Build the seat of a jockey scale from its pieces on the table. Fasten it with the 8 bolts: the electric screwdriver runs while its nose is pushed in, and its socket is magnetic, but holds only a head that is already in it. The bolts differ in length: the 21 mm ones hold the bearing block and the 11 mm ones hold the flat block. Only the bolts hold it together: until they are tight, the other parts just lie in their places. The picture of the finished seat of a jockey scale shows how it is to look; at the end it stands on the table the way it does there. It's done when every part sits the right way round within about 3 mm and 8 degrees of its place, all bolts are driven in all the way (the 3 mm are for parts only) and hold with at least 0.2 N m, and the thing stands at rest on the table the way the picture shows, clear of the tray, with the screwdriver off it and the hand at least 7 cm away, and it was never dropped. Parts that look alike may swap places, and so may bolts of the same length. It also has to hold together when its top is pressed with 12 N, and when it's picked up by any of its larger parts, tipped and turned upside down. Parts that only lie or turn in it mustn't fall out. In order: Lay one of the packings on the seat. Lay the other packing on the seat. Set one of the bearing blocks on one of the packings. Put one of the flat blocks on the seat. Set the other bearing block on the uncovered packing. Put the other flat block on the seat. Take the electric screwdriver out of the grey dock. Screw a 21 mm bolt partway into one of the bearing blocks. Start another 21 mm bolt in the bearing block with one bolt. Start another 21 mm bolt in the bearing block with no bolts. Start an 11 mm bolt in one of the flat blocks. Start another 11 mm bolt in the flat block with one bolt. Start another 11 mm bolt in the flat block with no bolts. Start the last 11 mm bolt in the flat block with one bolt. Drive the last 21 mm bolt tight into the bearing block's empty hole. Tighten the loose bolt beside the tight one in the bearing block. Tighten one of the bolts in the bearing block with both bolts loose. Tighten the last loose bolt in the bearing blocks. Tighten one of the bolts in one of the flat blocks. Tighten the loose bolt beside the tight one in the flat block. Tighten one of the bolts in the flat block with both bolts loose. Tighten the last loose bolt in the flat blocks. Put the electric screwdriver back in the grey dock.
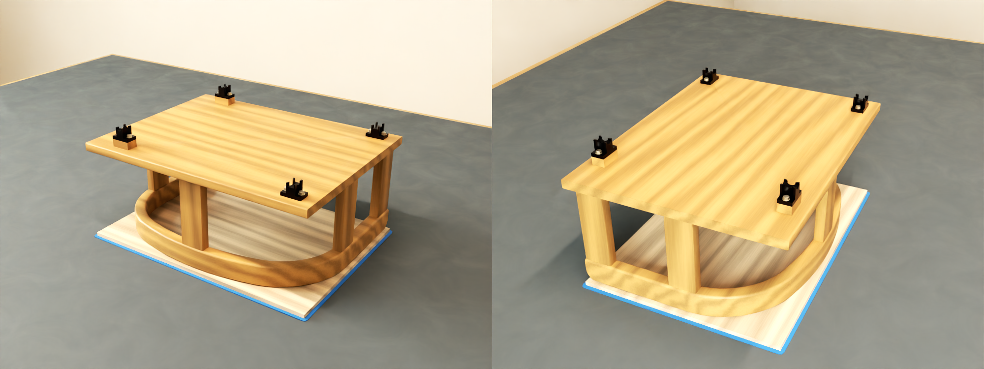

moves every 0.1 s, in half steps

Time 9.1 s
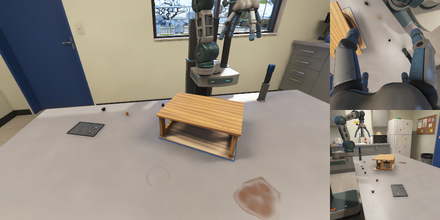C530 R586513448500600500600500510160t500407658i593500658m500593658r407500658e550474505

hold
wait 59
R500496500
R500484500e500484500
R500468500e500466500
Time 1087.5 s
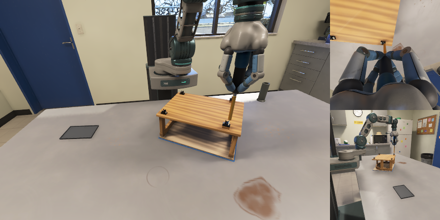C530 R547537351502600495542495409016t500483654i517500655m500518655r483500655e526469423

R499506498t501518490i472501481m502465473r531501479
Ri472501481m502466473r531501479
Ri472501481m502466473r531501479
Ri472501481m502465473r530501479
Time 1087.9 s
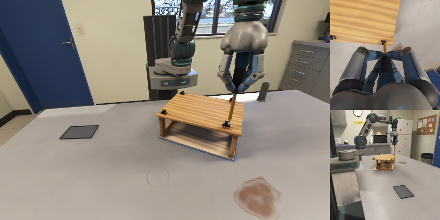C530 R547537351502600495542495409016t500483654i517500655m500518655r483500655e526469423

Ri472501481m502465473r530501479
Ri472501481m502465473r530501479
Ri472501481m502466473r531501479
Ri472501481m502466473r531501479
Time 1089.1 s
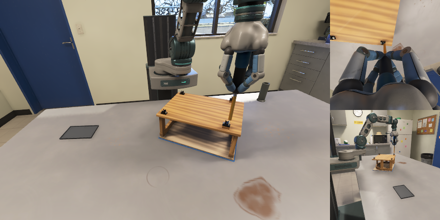C530 R547537351502600495542495409016t500483654i517500655m500518655r483500655e526469423

R498506501i472501481m502466473r530501479
R497506497i472501481m502466473r530501479
Rt501518489i472501481m503466473r530501478
Rt501518489i472501481m503466473r530501478
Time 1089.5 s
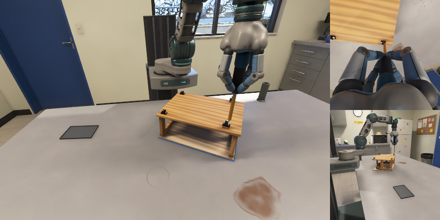C530 R546537351502600495542495409016t500483654i517500655m500518655r483500655e526469423

R501506498i472501481m503466473r530501479
R502506499i472501481m503466473r530501479
Ri472501481m503466473r530501479
R501506502i472501481m503466473r530501479
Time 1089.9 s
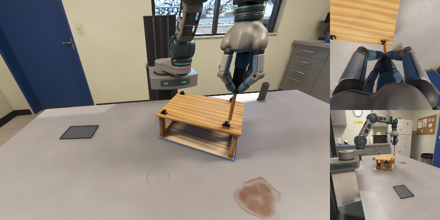C530 R547537351502600495542495409016t500483654i517500655m500518655r483500655e526469423

Ri472501481m503466473r530501479
Ri472501481m503466473r530501479
Ri472501481m503466473r530501479
Ri472501481m503466473r530501479
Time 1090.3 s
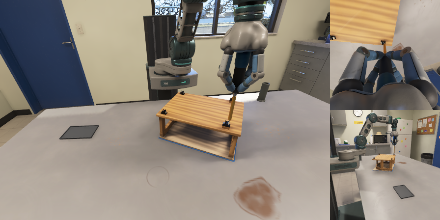C530 R547537351502600495542495409016t500483654i517500655m500518655r483500655e526469423

R500504500i472501481m503466473r530501479
R500496500i472501481m503466473r530501479
R500492500t501518489i472501481m503466473r530501478
Rt501518489i472501481m503466473r530501478
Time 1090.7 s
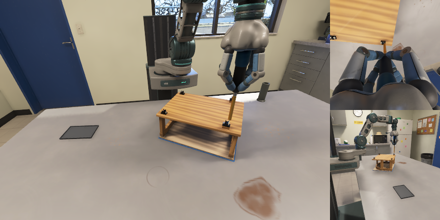C530 R547536351502600496541495409016t500483654i517500655m500518655r483500655e526469423

R500494500i472501481m503466473r530501479
Ri472501481m503466473r530501479
R502498499i472501481m503466473r530501479
Rt501518489i472501481m503466473r530501478
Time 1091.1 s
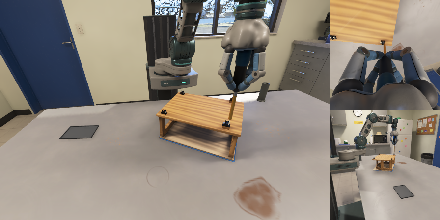C530 R547536351502600496541495409016t500483654i517500655m500518655r483500655e526469423

Rt501518489i472501481m503466473r530501478
R501500502i472501481m503466473r530501479
R501504502i472501481m503466473r530501479
R500504500i472501481m503466473r530501479
R498506501t501518489i472501481m503466473r530501478
